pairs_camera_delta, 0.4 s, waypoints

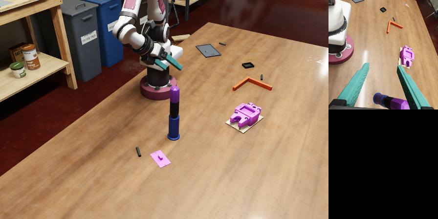R 25 -154 1060, 59 33 74, 75 13 -65, 62. Camera 1528, 0 -79 -61

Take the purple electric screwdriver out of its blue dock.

position x=-19 y=+11 z=+20 rotation rx=+10.4 ry=+19.5 rz=+11.8
